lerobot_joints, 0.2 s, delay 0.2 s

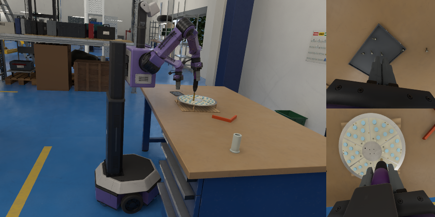R joints 148 19 44 111 -33 -67 82, 467 -79 226, 20 -1 -98, -4 -100 1, 36. L joints 116 66 46 102 -60 -77 -6, 496 355 53, 4 -7 -100, 84 54 0, 6. Torso joints 682. Base. Camera -311 -1701 523, 30 91 -29, 95 -29 8
{"right_j1.pos": 148.0, "right_j2.pos": 18.6, "right_j3.pos": 44.4, "right_j4.pos": 110.7, "right_j5.pos": -32.8, "right_j6.pos": -67.4, "right_j7.pos": 82.0, "right_grip.pos": 38, "left_j1.pos": 115.7, "left_j2.pos": 66.1, "left_j3.pos": 46.5, "left_j4.pos": 101.9, "left_j5.pos": -59.8, "left_j6.pos": -76.6, "left_j7.pos": -6.2, "left_grip.pos": 6, "t1.pos": 682.3, "forward.pos": 0.0, "left.pos": 0.0, "turn_left.pos": 0.0}

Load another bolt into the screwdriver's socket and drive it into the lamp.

{"right_j1.pos": 148.1, "right_j2.pos": 18.6, "right_j3.pos": 44.5, "right_j4.pos": 110.6, "right_j5.pos": -32.6, "right_j6.pos": -67.6, "right_j7.pos": 82.0, "right_grip.pos": 0, "left_j1.pos": 112.3, "left_j2.pos": 66.3, "left_j3.pos": 50.5, "left_j4.pos": 98.3, "left_j5.pos": -53.2, "left_j6.pos": -80.5, "left_j7.pos": -50.1, "left_grip.pos": 9, "t1.pos": 681.3, "forward.pos": -0.1, "left.pos": 0.0, "turn_left.pos": 0.0}
